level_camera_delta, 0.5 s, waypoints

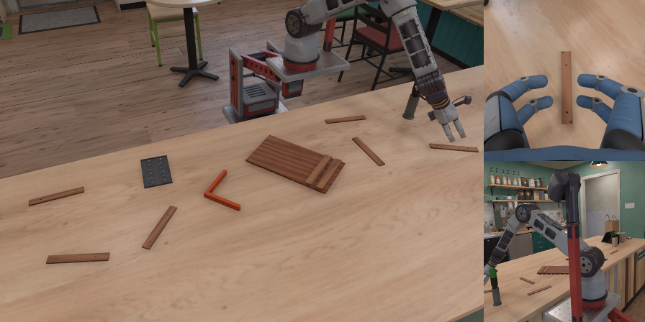R 783 863 1138, 59 80 -9, -14 0 -99, 40, tips 18 -30 131, 18 26 131, -18 26 131, -18 -26 131. Base. Camera 928, 0 66 75, 100 0 0

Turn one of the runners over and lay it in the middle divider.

R475526499494501458484t500507498i500495498m500495498r500505498 B500500500
